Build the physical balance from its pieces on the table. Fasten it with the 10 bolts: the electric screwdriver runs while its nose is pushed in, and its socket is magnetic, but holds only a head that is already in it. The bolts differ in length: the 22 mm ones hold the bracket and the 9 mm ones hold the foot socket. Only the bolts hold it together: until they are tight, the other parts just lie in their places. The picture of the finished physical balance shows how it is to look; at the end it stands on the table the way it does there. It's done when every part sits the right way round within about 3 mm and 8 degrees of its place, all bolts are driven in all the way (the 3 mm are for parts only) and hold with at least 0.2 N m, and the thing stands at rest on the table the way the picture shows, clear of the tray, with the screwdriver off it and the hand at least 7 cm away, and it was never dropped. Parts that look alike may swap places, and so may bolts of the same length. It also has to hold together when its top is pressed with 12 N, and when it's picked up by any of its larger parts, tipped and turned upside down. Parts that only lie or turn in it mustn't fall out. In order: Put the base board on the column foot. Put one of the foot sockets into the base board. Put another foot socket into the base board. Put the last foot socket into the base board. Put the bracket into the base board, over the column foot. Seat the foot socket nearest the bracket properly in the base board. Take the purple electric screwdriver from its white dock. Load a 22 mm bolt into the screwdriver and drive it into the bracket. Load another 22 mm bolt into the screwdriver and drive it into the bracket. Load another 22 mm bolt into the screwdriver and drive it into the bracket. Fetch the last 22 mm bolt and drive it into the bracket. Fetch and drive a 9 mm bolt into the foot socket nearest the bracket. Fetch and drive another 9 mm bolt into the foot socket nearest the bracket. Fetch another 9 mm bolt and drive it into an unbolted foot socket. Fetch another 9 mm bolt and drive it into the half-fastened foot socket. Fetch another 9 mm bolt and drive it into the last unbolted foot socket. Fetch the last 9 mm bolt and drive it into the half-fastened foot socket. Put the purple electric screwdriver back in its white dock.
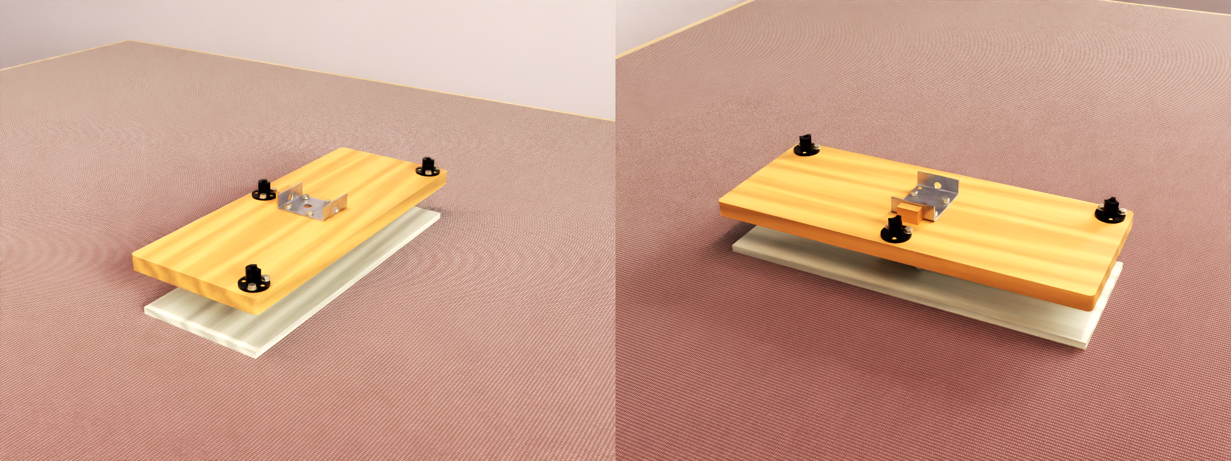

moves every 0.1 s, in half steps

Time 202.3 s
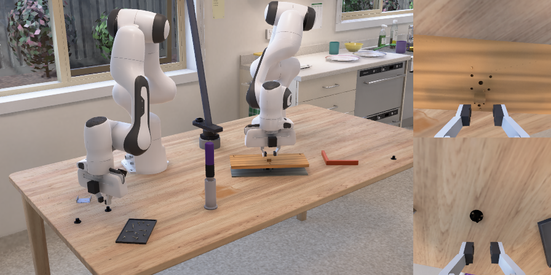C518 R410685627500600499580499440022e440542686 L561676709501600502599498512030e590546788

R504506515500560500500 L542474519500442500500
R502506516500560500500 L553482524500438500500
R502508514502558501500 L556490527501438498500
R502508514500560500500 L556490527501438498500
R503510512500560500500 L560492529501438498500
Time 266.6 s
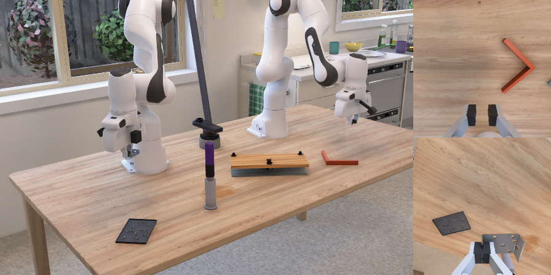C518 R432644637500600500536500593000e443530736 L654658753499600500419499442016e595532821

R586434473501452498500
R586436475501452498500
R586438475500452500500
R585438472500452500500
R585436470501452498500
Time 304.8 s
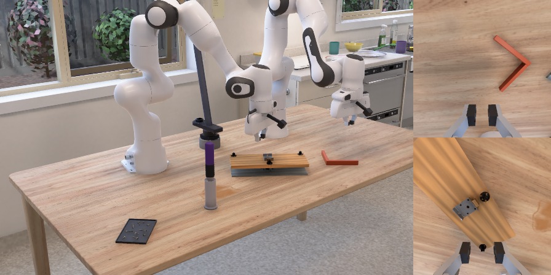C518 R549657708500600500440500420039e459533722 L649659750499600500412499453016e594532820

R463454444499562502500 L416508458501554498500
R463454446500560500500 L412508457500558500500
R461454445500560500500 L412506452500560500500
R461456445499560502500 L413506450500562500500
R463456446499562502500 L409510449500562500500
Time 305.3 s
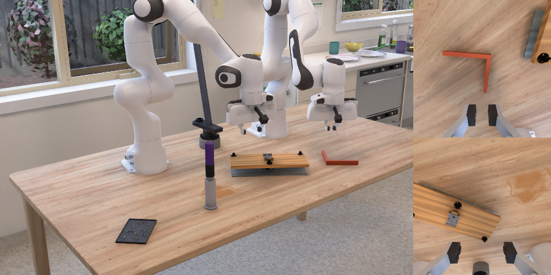C518 R539645694500600500406500465058e448531735 L626661738500600501400500505016e590532817

R463458446499562502500 L408510446499560502500
R463458446500560500500 L406510445499560502500
R461460445500560500500 L406512450500560500500
R462458444499560502500 L407510454500560500500
R461454441501560503500 L408510457499560502500
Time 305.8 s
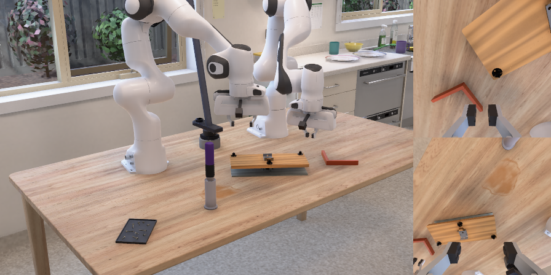C518 R529634680500600500402500522058e442531743 L601664724500600502419499558016e590534810

R462454442500560500500 L407508454499560502500
R464456443500562500500 L406508452497560501500
R463460444499560502500e505504518 L406506450497560501500
R462462444499560502500 L408508450500560500500
R462466442500560500500 L412512452500560500500
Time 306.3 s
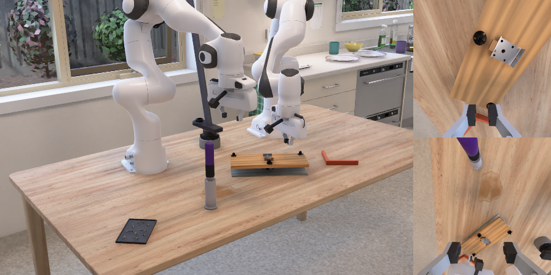C518 R519623665500600500430500571058e442532747 L576666712501600502463499593016e591539800

R461472441500560500500 L413516455499558502500
R460480436500560500500 L428520466499548502500
R460484432502560501500 L447522476499534502500
R458492431509560500500 L472524485498518499500
R460496432517560497500 L488526492498506499500
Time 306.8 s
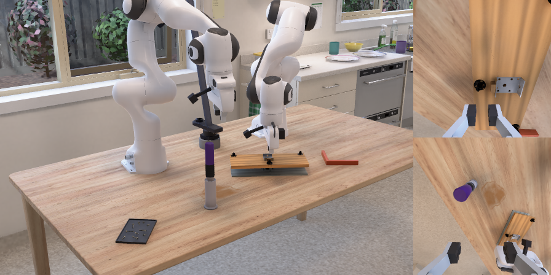C518 R508617648501600503480497598058e445531742 L559671703501600501501499600016e591546788

R461500430525560493500 L496518498
R460502432531560494500
R459502434537560495500
R460502436540558498500
R462500437546558501500
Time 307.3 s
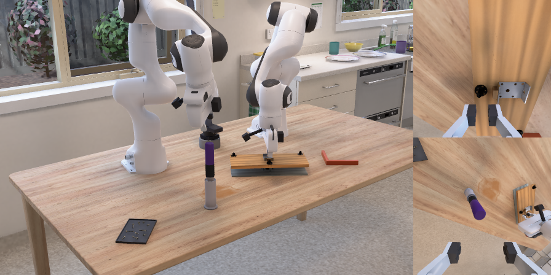C518 R498617630514595529534468589058e445531720 L559673703501600501501499600016e592547787

R465500436549556504500
R463506435552554506500 L500502500
R464514438555550509500
R468530444560546513500
R475546454563544515500e475574375
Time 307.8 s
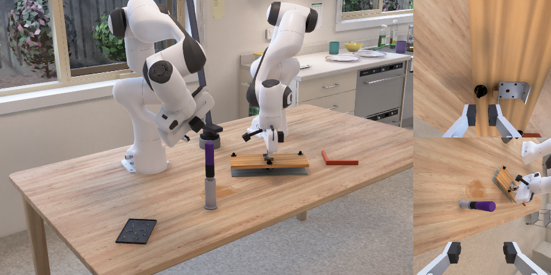C518 R489620614529575560571441538058e440540689 L559674703501600501501499600016e592547787

R480560467566540518500
R485568476570536520500
R494572484573530524500
R493576486575526524500
R497574492576518527500
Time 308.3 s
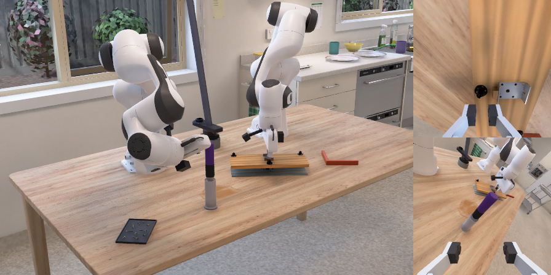C518 R485635607541540582585451481058e436565662 L559674703501600501501499600016e592547787

R497576497577512528500
R507574510576508527500
R512572523571502523500
R521560536550500516500
R524548545
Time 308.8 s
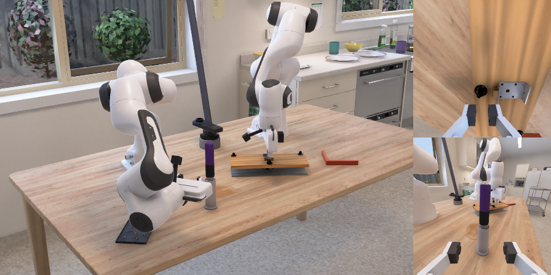C518 R486657610545491589589499455058e436594650 L559674703501600501501499600016e592547787

R523526541504500500500
R517518531
R510508517
R504500506
hold
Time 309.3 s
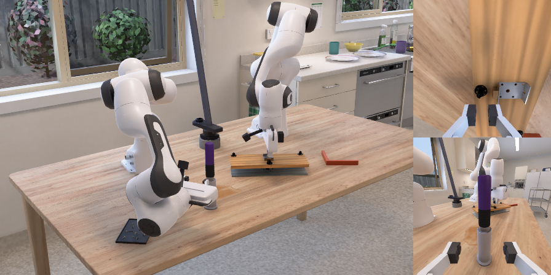C518 R489660617545489589589500455058e437591651 L559674703501600501501499600016e592547787

hold
R500500500
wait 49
L501504498500494500500
L502508496500486500500
L499518497500480500500
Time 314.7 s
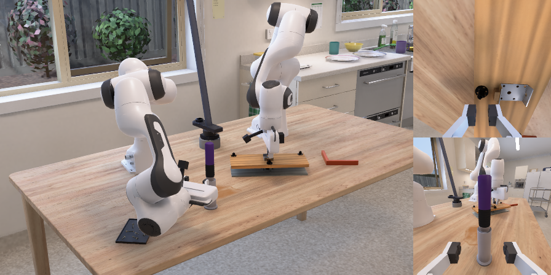C518 R489660617545490589589500455058e438591651 L559675703501600501494499600016e592547786

L496524498500476500500
L498526499500482500500
L499520497
L501514498
L500510500
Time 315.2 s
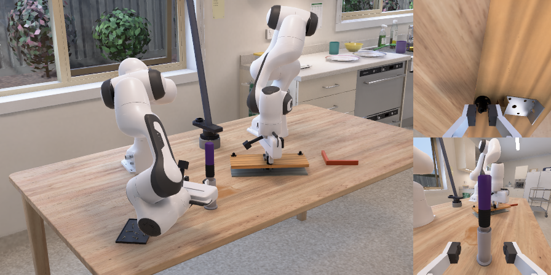C518 R489660617545490589589500455058e438591651 L559680702501600501484499599016e591550782

L500506500
hold
hold
L500500500500500500484
hold
hold
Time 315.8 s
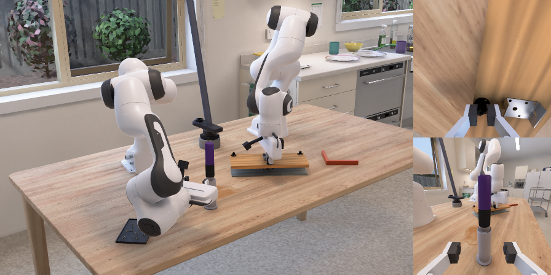C518 R489660617545490589589500455058e438591651 L559681702501600501484499599011e591551782

hold
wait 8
L500500500
L500496500
L500492500
L498488499
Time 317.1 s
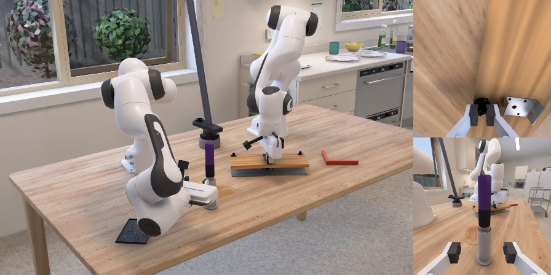C518 R489660617545489589589500455058e438591651 L559680702501600501484499599011e591550782

L497486501
L499490502
L500496500
hold
hold
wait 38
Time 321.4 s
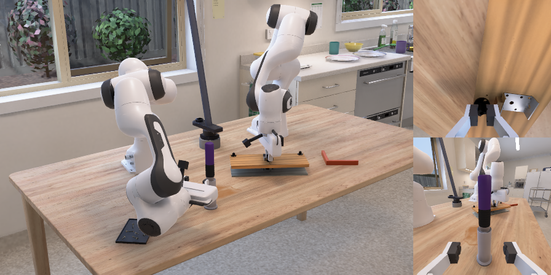C518 R489660617545490589589500455058e438591651 L559678702501600501484499599011e591549784

L502500501499502502500
L504502502498512504500
L505504504496522505500
L503508503496522505500e521506498
L500508500496516505500
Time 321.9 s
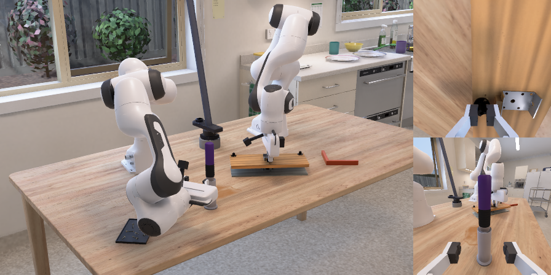C518 R489660617545490589589500455058e437591651 L559679703498600499498501600011e593549784

L501508498498508504500
L500508500
L500506500
L500506500
hold
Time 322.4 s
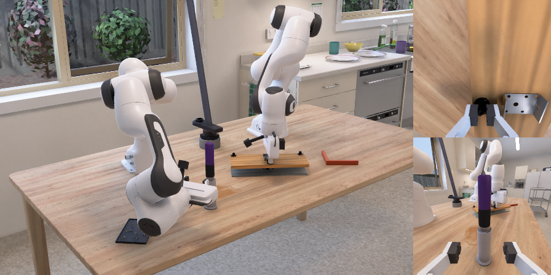C518 R489660617545490589589500455058e438591651 L559681703496600498500502600011e595551783

L500504500
hold
hold
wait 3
L500502500500500500514
L500502500500500500504
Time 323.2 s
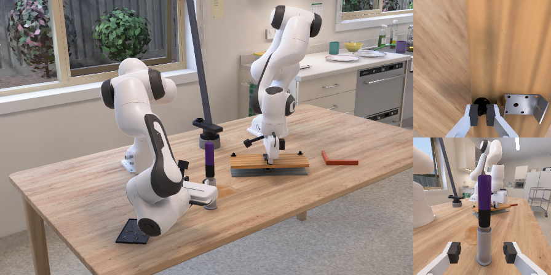C518 R489660617545490589589500455058e438591651 L559681703496600498500502600015e595551782

L500500500
hold
hold
hold
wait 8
L501500498500500500485
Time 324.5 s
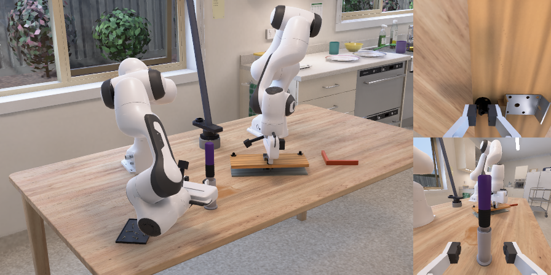C518 R489660617545490589589500455058e438591651 L559681703496600498500502600015e595551782

hold
hold
hold
L500500500
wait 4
L500498500
L500494500
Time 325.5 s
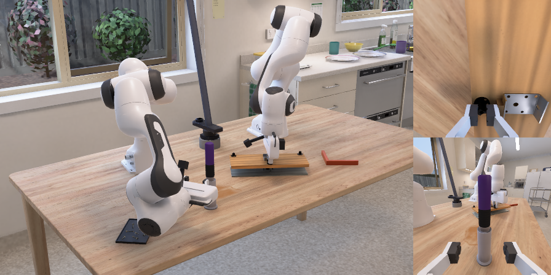C518 R489660617545490589589500455058e438591651 L559681703496600498500502600011e595551782

L500490500
L500488500
L500492500
L500496500
hold
hold
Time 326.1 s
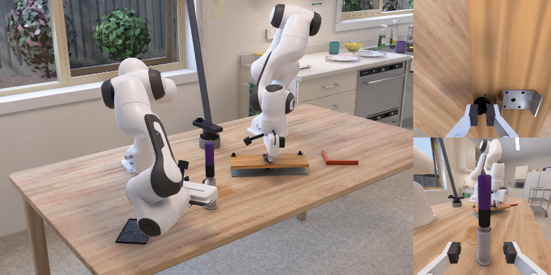C518 R489660617545490589589500455058e438591651 L559679703496600498500502600011e595550784

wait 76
L500502500
L498504499497496501500
L497506501497494501500
L499506502499496502500
L500506500
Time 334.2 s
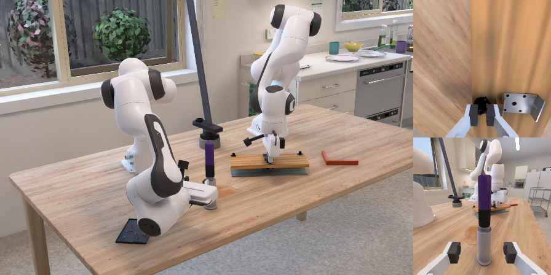C518 R489660617545490589589500455058e438591651 L559680703495600497497503600011e595550783

L500508500
L500506500
L500504500
L500506500
hold
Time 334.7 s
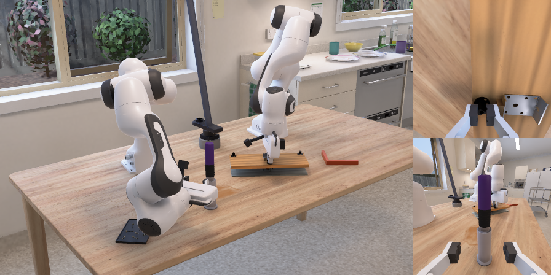C518 R489660617545490589589500455058e438591651 L559680703495600497497503600011e595551783

hold
hold
hold
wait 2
L499504502
L499500502
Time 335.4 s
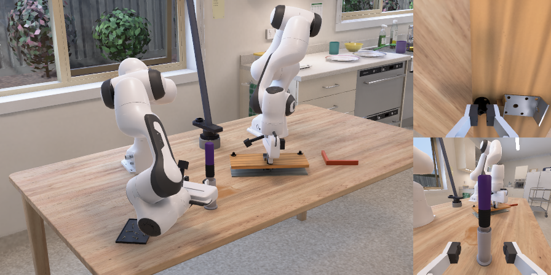C518 R489660617545490589589500455058e438591651 L559680703495600497497503600011e595551783

L499498502
L500498500
L503498499
L505500498
L503504499
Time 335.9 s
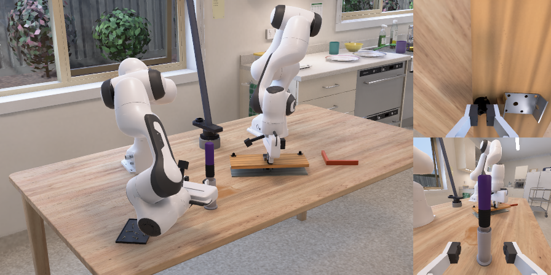C518 R489660617545490589589500455058e438591651 L560680703495600497497503600011e595551783

L500506500
hold
hold
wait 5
L500500500
L499498502
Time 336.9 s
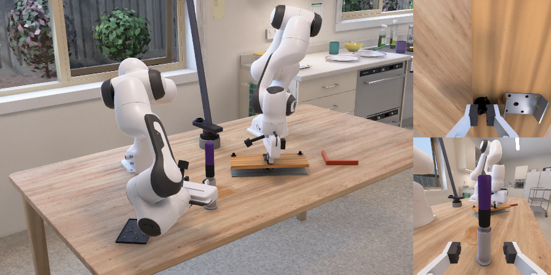C518 R489660617545490589589500455058e438591651 L560680703495600497497503600011e595551783

hold
hold
L499500502
L499502502
L499504502
L500504500
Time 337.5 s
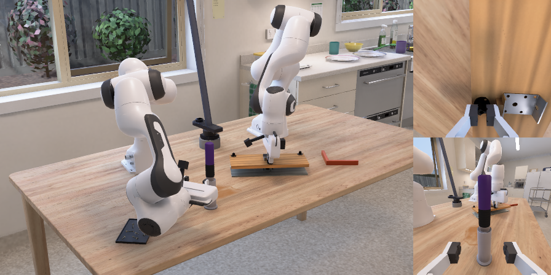C518 R489660617545490589589500455058e438591651 L560681703495600497497503600011e595551783

L500502500
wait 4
L502502501500500500514
L502500501500500500504
hold
hold
hold
L498500499
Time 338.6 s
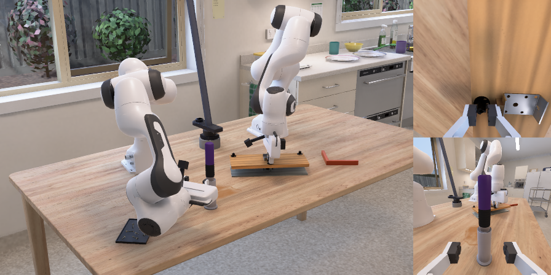C518 R489660617545490589589500455058e438591651 L560681703495600497497503600015e595551783

hold
hold
L500498500
L500496500
L500496500
L500494500
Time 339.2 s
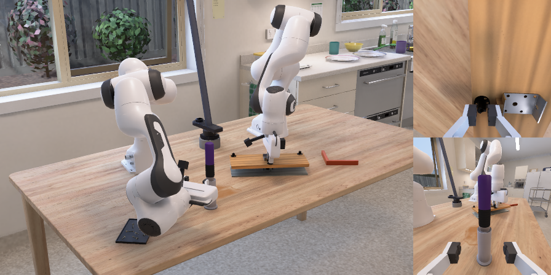C518 R489660617545490589589500455058e438591651 L559680703495600497497503600015e595550783

L500492500
L500490500
L500492500
hold
hold
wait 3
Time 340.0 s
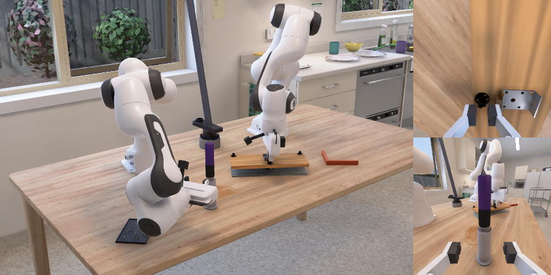C518 R489660617545490589589500455058e438591651 L559678703495600497497503600015e595549784

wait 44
R504502506 L500492500
R513504521 L502476501
R524506535 L507452503500498500500
R531508544 L517430505501494498500
R531510549 L532416506503492499540
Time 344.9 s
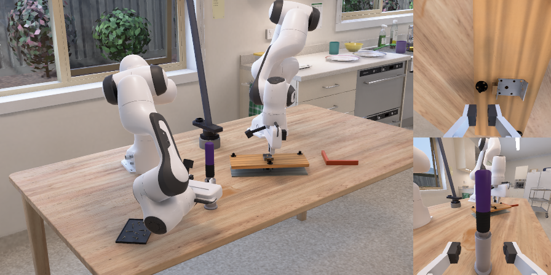C518 R494662623545489589589500455058e439587652 L561669704496600497495503600015e594544791

R530508551 L542408510503490499500
R526504549 L547404512503490499500
R522502545 L548404510503490499500
R516500538 L552408510503490499500
R512500527 L551408509503490499500
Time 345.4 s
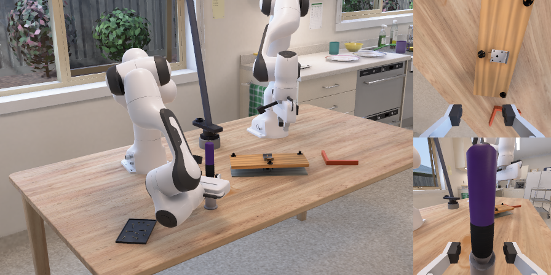C518 R500663636545489589589500455058e442580655 L573645706497600498487502599055e585534810

R508498517498500499460 L548408510503490499500
R504500506500500500460 L547408512503488499500
R502498501500500500460 L549406513503488497500
R500500500500500500461 L551406514503490497500
L550408511503490499500
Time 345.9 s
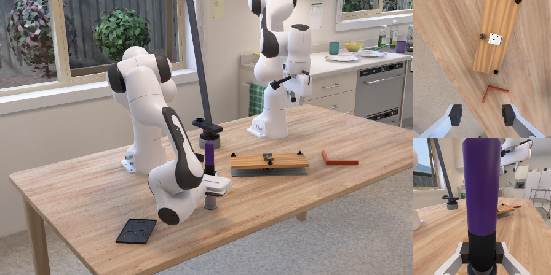C518 R501663638545489589589499455030e443578655 L586621710498600499477500597055e574531824

L550410511503490499500
L550410511503490499500
L549410509503490499500
L548416506503490499500
L540426504501490498500
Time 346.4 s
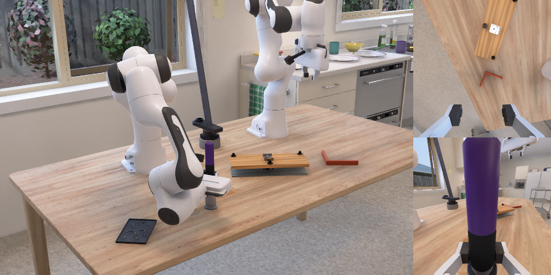C518 R501663638545489589589499455030e443578655 L599597712499600500468499595055e571531829

L530442507501492498500
L522460505
L514478504503498499500
L506490501
hold
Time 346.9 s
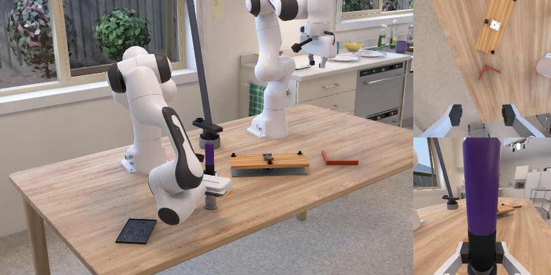C518 R501663638545489589589499455030e443578655 L604588713500600501465499594055e572530829

hold
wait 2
R500494500
R502486501
R502476501
R500470500
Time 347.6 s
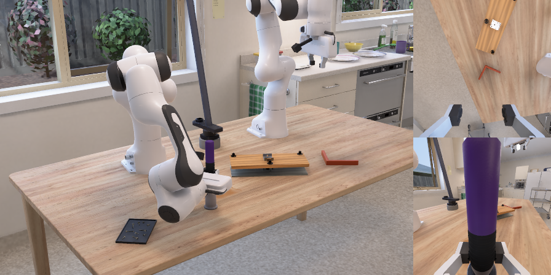C518 R501660638545489589589499455030e443577656 L604588713500600502465499594055e572530829

R498454499
R500432500
R501414498
R497404497
R503398499497504501500
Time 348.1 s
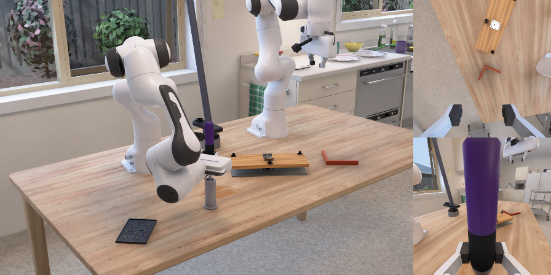C518 R501642637545489589589499455030e441565663 L604588713500600502465499594055e572530829

R512396503497510501500
R532412521497514501500
R553438539497516501500
R574466555498516499500 L492500494
R581486558498516499500 L477498483
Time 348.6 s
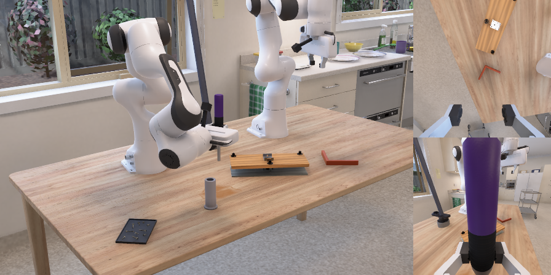C518 R512623645555492583583499444030e443549678 L603588713500600502465499594055e572530829

R583498559500516500500 L457498470
R586498562499516502500 L440498458
R585498564500516500500 L427498448
R585498566500516500500 L422496444
R583500565501516498500 L420496443
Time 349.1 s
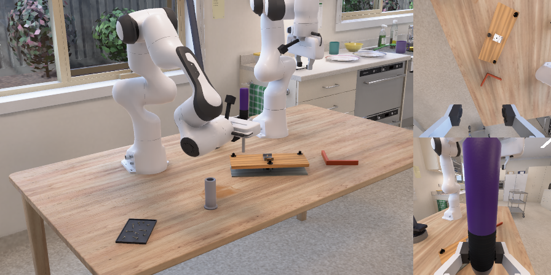C518 R534622661566492574575499433030e449542689 L588587701500600502464498593055e578531821

R583498563501516498500 L419496442
R572500554501516498500 L419498442
R559498544503512499500 L419500442
R543500530503510499500 L419502440
R531500523 L421504441
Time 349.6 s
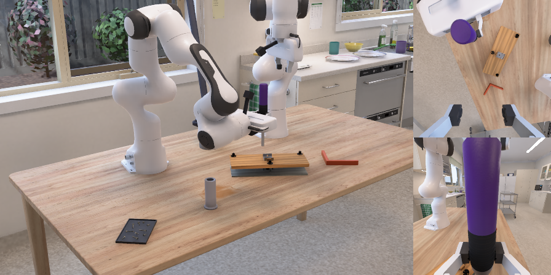C518 R552622674574489566566499425030e453539695 L566586686500600502464499593055e586536804

R517500512 L431506449
R507500503500502500500 L444508460
R501500498 L459508469e503526458
L470506480
L483504488
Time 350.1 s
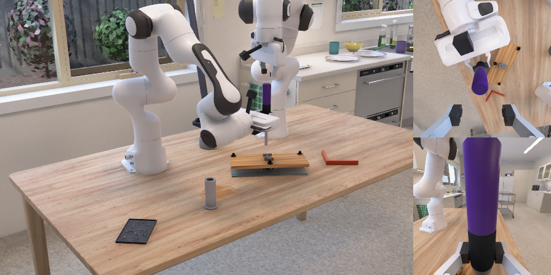C518 R554622676576489565565499424030e454539696 L553588676500600502464499593055e588544790

hold
hold
L500500500
hold
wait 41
L500504500
